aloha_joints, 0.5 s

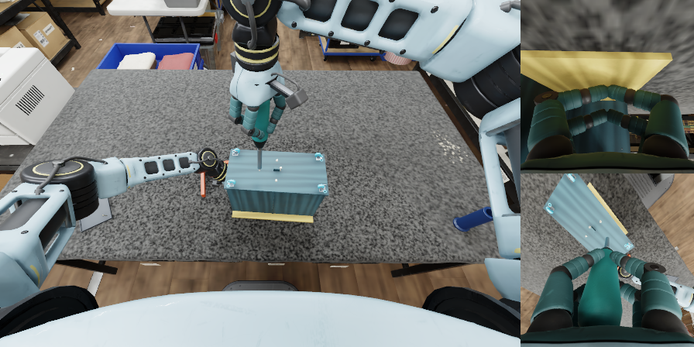R joints 104 16 -84 95 -77 98 126, 419 6 1138, 3 0 -100, -70 71 -2, 5, tips 22 -11 128, 19 11 128, -19 4 126, -19 -8 127. L joints 61 29 -102 71 -58 36 10, 462 21 776, -5 -67 -74, 100 -6 0, 0, tips 19 6 108, 19 -5 107, -19 -6 108, -19 6 108. Torso joints 750. Base. Head 0 58. Camera 124 1 1436, 53 0 -85, 0 -100 0
[1.060, 0.511, -1.779, 1.247, -1.009, 0.632, 0.179, 0.00, 0.019, 0.006, 0.108, 0.019, -0.005, 0.107, -0.019, -0.006, 0.108, -0.019, 0.006, 0.108, 1.818, 0.286, -1.466, 1.664, -1.351, 1.713, 2.197, 0.05, 0.022, -0.011, 0.128, 0.019, 0.011, 0.128, -0.019, 0.004, 0.126, -0.019, -0.008, 0.127, 0.750, 0.000, 0.000, 0.000, 0.001, 1.013]

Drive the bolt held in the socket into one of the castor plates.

[1.059, 0.512, -1.779, 1.249, -1.010, 0.632, 0.179, 0.00, 0.019, 0.004, 0.106, 0.019, -0.002, 0.105, -0.019, -0.002, 0.105, -0.019, 0.002, 0.105, 1.838, 0.152, -1.459, 1.589, -1.337, 1.710, 2.259, 0.00, 0.018, 0.008, 0.118, 0.019, -0.020, 0.107, -0.019, -0.020, 0.109, -0.019, 0.018, 0.109, 0.750, 0.000, 0.000, 0.000, 0.000, 1.013]
